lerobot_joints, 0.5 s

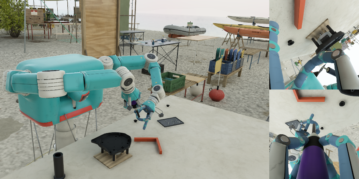R joints 102 30 -79 85 -55 55 76, 418 108 251, -18 60 -78, -96 5 26, 28, tips 0 -22 120, 21 0 119, 0 19 119, -21 0 120. L joints 66 82 -84 115 -32 37 3, 390 207 112, 0 -82 -57, 100 0 0, 0, tips 0 4 110, 81 0 119, 0 -5 111, -82 0 119. Torso joints 382. Base. Camera 1049 -732 675, -57 76 -32, 79 61 5
{"right_j1.pos": 102.0, "right_j2.pos": 29.7, "right_j3.pos": -78.7, "right_j4.pos": 85.4, "right_j5.pos": -54.9, "right_j6.pos": 54.6, "right_j7.pos": 76.3, "right_grip.pos": 22, "right_thumb_x.pos": 0.0, "right_thumb_y.pos": -22.1, "right_thumb_z.pos": 120.1, "right_index_x.pos": 20.6, "right_index_y.pos": 0.0, "right_index_z.pos": 119.3, "right_middle_x.pos": 0.0, "right_middle_y.pos": 19.4, "right_middle_z.pos": 119.3, "right_ring_x.pos": -20.9, "right_ring_y.pos": 0.0, "right_ring_z.pos": 119.5, "left_j1.pos": 65.5, "left_j2.pos": 82.2, "left_j3.pos": -84.4, "left_j4.pos": 115.0, "left_j5.pos": -32.1, "left_j6.pos": 36.8, "left_j7.pos": 3.3, "left_grip.pos": 0, "left_thumb_x.pos": 0.0, "left_thumb_y.pos": 3.7, "left_thumb_z.pos": 109.7, "left_index_x.pos": 81.3, "left_index_y.pos": 0.0, "left_index_z.pos": 119.2, "left_middle_x.pos": 0.0, "left_middle_y.pos": -5.1, "left_middle_z.pos": 110.8, "left_ring_x.pos": -81.7, "left_ring_y.pos": 0.0, "left_ring_z.pos": 118.8, "t1.pos": 382.0, "forward.pos": 0.0, "left.pos": 0.0, "turn_left.pos": 0.0}

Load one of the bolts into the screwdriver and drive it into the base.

{"right_j1.pos": 101.0, "right_j2.pos": 30.3, "right_j3.pos": -76.1, "right_j4.pos": 85.4, "right_j5.pos": -56.4, "right_j6.pos": 56.7, "right_j7.pos": 65.3, "right_grip.pos": 11, "right_thumb_x.pos": 0.0, "right_thumb_y.pos": -1.1, "right_thumb_z.pos": 107.2, "right_index_x.pos": -13.4, "right_index_y.pos": 6.0, "right_index_z.pos": 93.3, "right_middle_x.pos": -1.0, "right_middle_y.pos": -16.6, "right_middle_z.pos": 91.3, "right_ring_x.pos": 14.1, "right_ring_y.pos": 6.0, "right_ring_z.pos": 93.5, "left_j1.pos": 65.5, "left_j2.pos": 82.2, "left_j3.pos": -84.4, "left_j4.pos": 115.0, "left_j5.pos": -32.1, "left_j6.pos": 36.8, "left_j7.pos": 3.3, "left_grip.pos": 0, "left_thumb_x.pos": 0.0, "left_thumb_y.pos": 1.1, "left_thumb_z.pos": 107.9, "left_index_x.pos": 81.4, "left_index_y.pos": 0.0, "left_index_z.pos": 119.0, "left_middle_x.pos": 0.0, "left_middle_y.pos": -0.4, "left_middle_z.pos": 106.9, "left_ring_x.pos": -81.6, "left_ring_y.pos": 0.0, "left_ring_z.pos": 118.6, "t1.pos": 382.1, "forward.pos": 0.0, "left.pos": 0.0, "turn_left.pos": 0.0}
